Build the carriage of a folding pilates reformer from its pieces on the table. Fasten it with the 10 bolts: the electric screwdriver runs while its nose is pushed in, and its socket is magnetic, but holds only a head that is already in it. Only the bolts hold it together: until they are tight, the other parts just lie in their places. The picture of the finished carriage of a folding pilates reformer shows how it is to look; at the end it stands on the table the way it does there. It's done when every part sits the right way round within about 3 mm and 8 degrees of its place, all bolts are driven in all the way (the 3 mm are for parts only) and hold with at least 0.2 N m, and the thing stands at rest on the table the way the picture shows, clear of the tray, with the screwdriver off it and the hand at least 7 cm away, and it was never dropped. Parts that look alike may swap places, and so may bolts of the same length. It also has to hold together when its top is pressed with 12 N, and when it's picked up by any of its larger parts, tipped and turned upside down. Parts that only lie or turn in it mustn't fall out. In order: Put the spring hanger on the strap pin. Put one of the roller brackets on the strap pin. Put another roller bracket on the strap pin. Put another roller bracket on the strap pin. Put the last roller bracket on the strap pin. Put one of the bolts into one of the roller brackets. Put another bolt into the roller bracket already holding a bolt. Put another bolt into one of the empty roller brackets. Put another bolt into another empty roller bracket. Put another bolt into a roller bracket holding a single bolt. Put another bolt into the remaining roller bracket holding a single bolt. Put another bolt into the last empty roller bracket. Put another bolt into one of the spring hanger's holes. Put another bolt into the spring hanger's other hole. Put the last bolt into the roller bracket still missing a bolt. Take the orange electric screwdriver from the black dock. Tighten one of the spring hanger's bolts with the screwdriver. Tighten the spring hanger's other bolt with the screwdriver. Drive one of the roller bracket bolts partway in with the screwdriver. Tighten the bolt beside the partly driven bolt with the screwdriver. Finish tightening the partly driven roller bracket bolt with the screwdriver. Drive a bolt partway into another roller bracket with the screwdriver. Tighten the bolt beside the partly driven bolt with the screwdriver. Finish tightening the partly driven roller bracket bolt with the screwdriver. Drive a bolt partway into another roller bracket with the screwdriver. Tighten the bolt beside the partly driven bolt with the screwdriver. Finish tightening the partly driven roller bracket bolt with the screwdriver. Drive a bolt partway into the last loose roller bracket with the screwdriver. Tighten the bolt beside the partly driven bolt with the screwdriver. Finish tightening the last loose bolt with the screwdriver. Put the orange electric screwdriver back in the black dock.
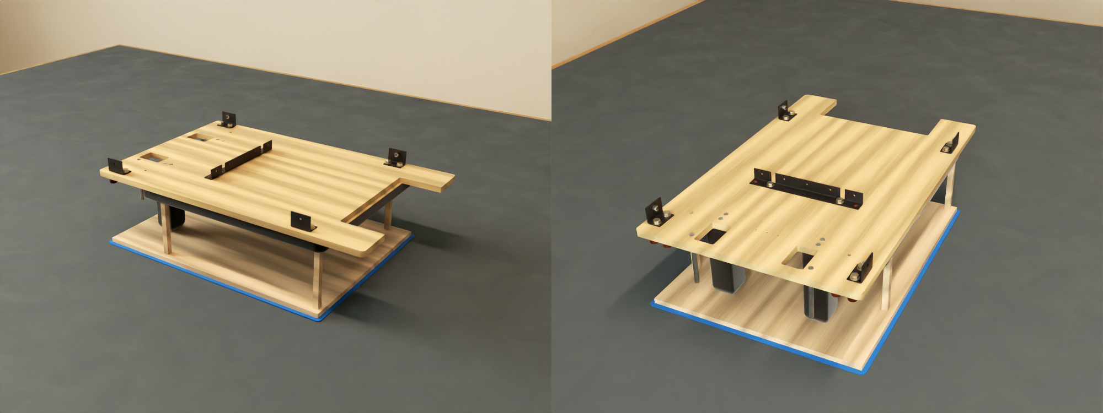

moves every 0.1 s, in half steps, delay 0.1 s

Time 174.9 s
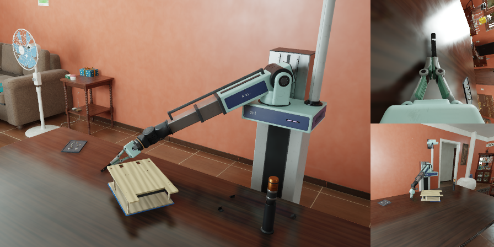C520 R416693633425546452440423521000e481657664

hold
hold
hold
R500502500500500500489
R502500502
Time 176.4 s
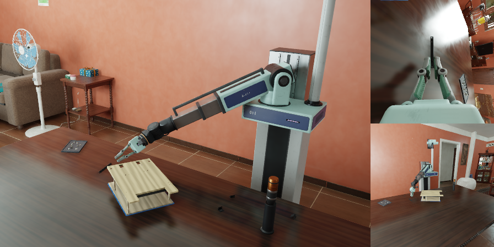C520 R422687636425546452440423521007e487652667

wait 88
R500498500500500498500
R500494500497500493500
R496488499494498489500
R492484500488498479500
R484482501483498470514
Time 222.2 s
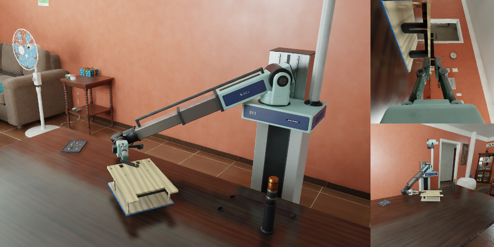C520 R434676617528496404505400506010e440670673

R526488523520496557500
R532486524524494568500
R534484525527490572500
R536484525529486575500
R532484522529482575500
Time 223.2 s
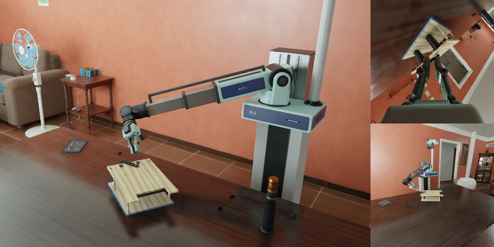C520 R445671624524555420587451492010e455633671

R511484486534454566500
R506484479536450566500
R503486472537446562500
R500488467536444556500
R495490460537444550500
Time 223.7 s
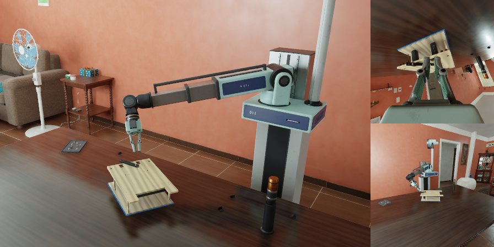C520 R446668621518578441598489515010e459620660

R490490455536442546500
R487490451537440542500
R484490446540438538500
R482492444540438534500
R479492441541436530500
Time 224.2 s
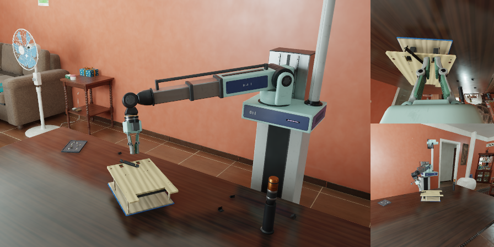C520 R444667612510595469584509554010e462610639

R480494443540440524500
R481496450537446519500
R485498461528458513500
R491498474521470508500
R495498485511482504500
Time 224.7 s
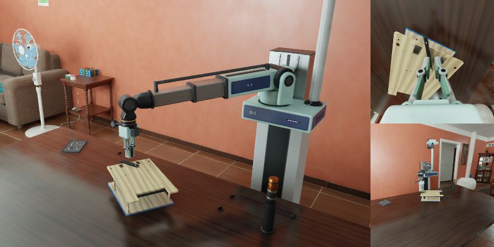C520 R441666602502600495557503582010e463606615

hold
hold
R500500500
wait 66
R500502500
R500508500
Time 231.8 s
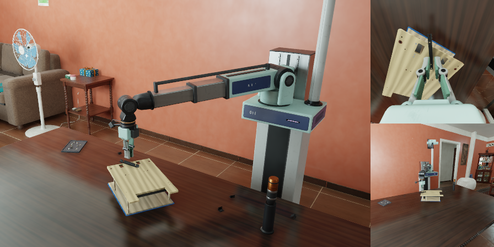C520 R440665601500600499552501585010e463606611

R500514500498500502500
R500524500
R500530502497500504500
R502532502
R502530502498500502500
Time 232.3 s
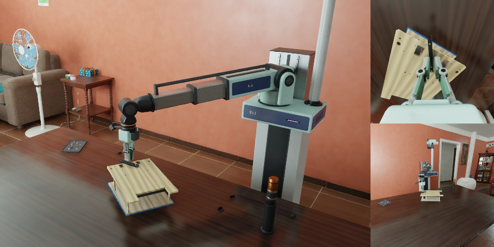C520 R440670601499600498552502585010e464610612

R500524500
R500516500
hold
R500504500500500500490
hold
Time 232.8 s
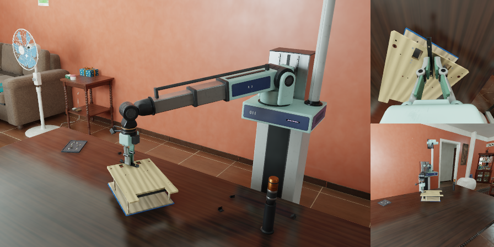C520 R440673601499600497552503585010e464613612

hold
hold
hold
hold
hold
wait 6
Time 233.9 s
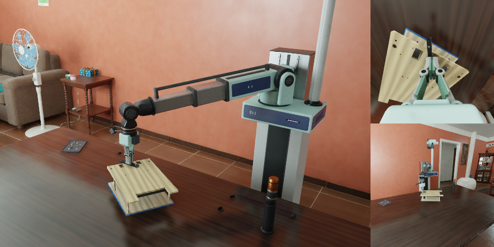C520 R440673601499600497552503585000e464613612

R500498500
R500494500500502500500
R500486500500506500500
R503478496500516500500
R506470491500532500500
R509468483500554498500
R513472476500572498500
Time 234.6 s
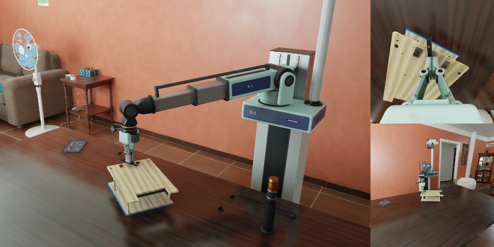C520 R441670600499600497561503579000e464609611

R514480470498584498500
R516488468498590498500
R516494468498590498500
R516496468500590498500
R517498466500588498500
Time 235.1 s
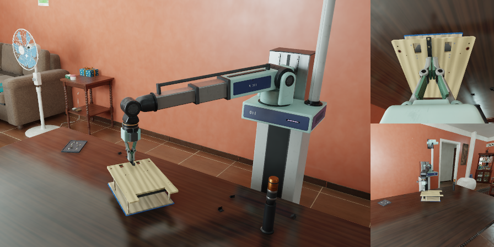C520 R444666595498600497592502538000e466607607

R517500466500588498500
R517504466498588498500
R517506466498588498500
R517506466498588498500
R517506465500590498500
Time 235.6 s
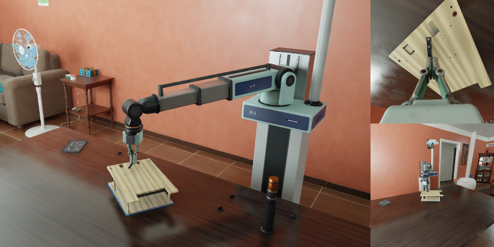C520 R447667588499600498596501472000e470607600

R517508466500594498500
R516510468500594498500
R515512472500586498500
R512512478500572498500
R507510485500554500500
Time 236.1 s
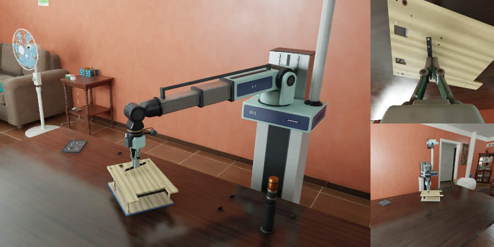C520 R451668582499600499566500425000e472609595

R503508493500536500500
hold
hold
hold
hold
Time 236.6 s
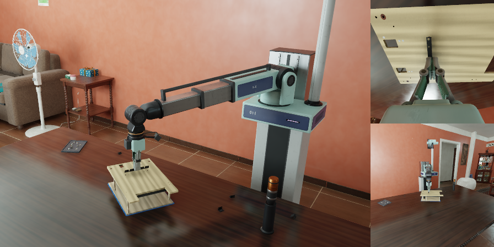C520 R452670580499600500545500411000e472610593

hold
hold
hold
hold
R500500498
hold
hold
R500500500
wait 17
R500502500
R500506500500500498500
R500510502498500498500
R500512502
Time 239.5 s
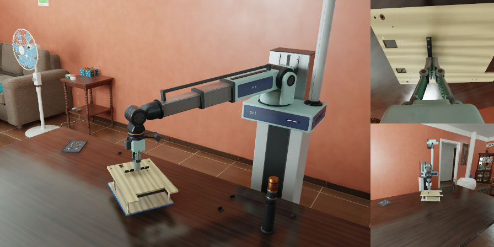C520 R452670580500600500545500411000e472611593

R500510502498500498500
hold
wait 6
R500502500
R498502500
R498504500
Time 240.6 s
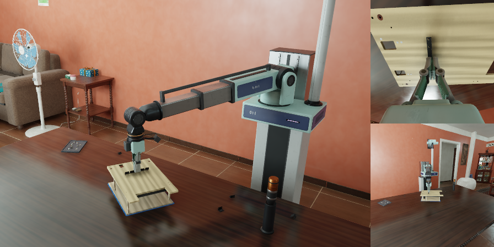C520 R452672580501600499545499411000e471612594

hold
R500504500
R500504500
R500504500
R500504500
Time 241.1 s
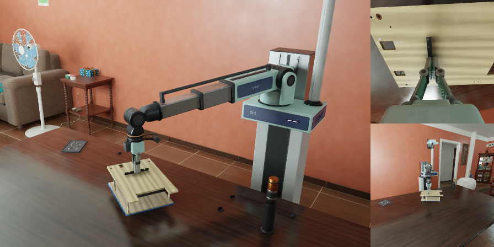C520 R451672580501600499545499411000e471612594

R500504500
hold
R500504500
hold
hold
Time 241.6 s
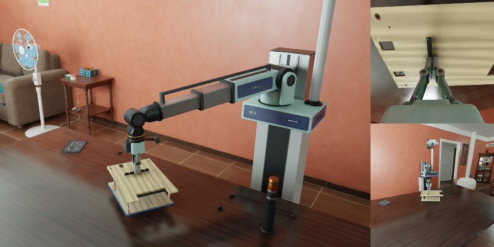C520 R451673580501600499545499411000e471613594

hold
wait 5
R500502500500500500514
R500502500500500500504
hold
hold
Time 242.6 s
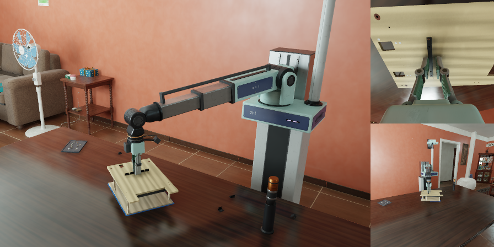C520 R451673580500600499545499411009e471613594

hold
R500496500
R500490500
R500480500
R500472500
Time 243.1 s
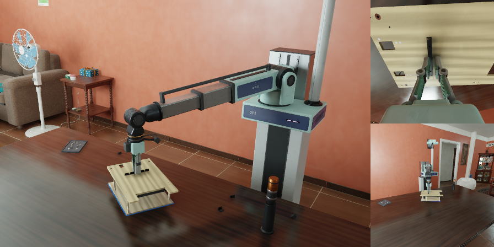C520 R451672580500600499545499411010e471612594

R500468502
R500468502
R498474502
R498482500
hold
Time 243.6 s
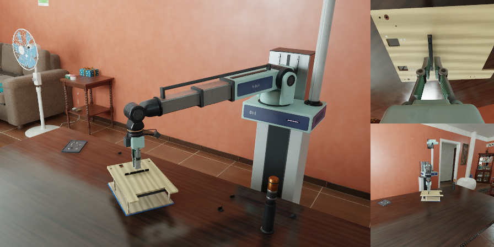C520 R451666580500600499545499411010e471607594

hold
R500498500
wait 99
R504498499
R511496496500500502500
R526494491497500507500
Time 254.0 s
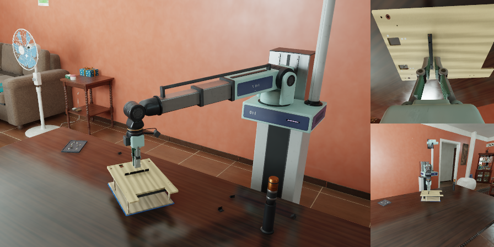C520 R451666580500600499545499411010e471607594

R545494486493498513500
R571496479490498519500
R593500473488498522500
R608506468487498524500
R617512465487498524500
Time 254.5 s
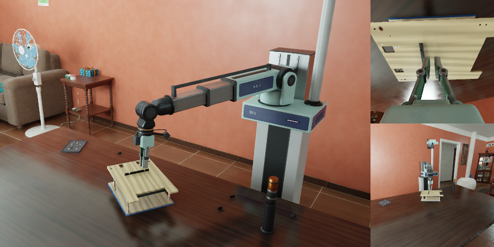C520 R463665576490599493546499411010e492606595

R621518462485498524500
R622522458485498524500
R622524458485498526500
R622524458487498526500
R620526460487496524500
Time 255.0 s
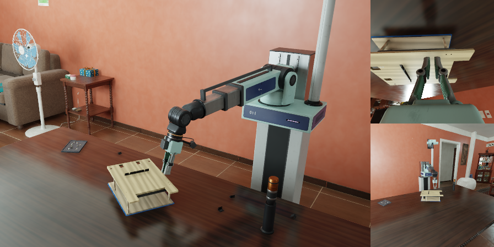C520 R487669569473595484547498412010e523612595

R615524461488496522500
R613528462488498522500
R613530460488498522500
R617534461487498524500
R621536462487498524500
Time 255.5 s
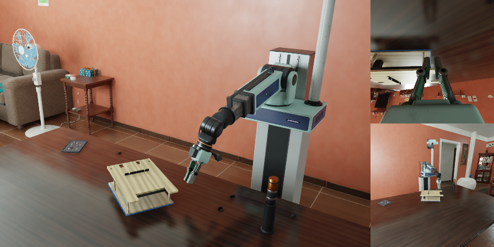C520 R508674562460589477549499413010e546618595

R621538464487496526500
R621540464487496526500
R612542466487496524500
R602544468488498522500
R580540475490498519500
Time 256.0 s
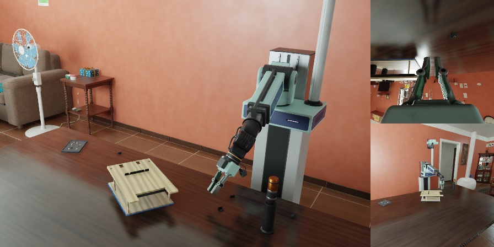C520 R534683554444576468550501414010e577631594

R559532481491498513500
R537522489495498507500
hold
hold
R502502498500500500500
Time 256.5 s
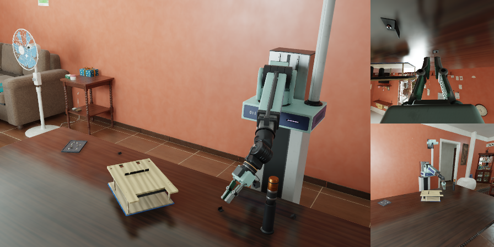C520 R544688551439570464551500414010e585636594

hold
hold
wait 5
R496504499
R493510497
R487516493
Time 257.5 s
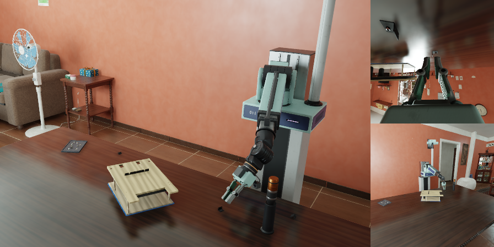C520 R544688551439570464551500414010e585637593

R483522491
R482524488
R482524488
R485518491
R489514494
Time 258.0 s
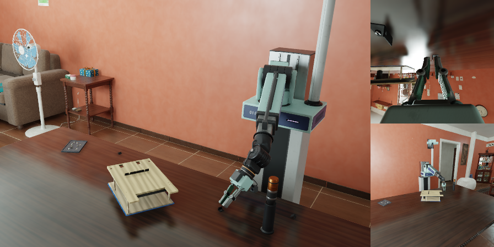C520 R540692549439570464551500414010e582641591

hold
R498504498500500500490
hold
hold
hold
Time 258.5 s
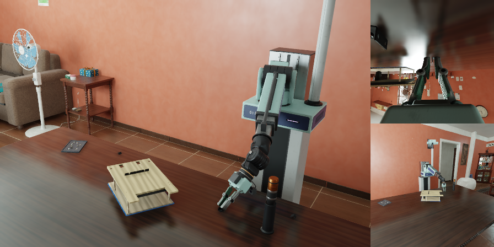C520 R540693549439570464551500414000e582642590

R498502500
hold
hold
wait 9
R500498500502500500500
R500494500504500503500
